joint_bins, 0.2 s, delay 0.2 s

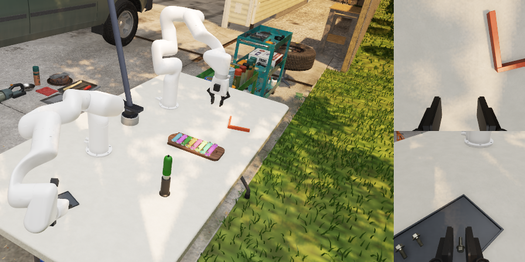R joints -79 65 25 61 -22 118 -175, 215 -739 37, -46 73 -50, 85 53 0, 15. L joints 29 -23 -23 151 -12 50 106, 390 301 150, 0 0 -100, 100 4 0, 45. Camera 1057 -1475 1010, -34 80 -49, 88 46 12

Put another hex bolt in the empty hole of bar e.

128 129 128 127 128 128 128 43 128 128 128 128 128 128 128 128
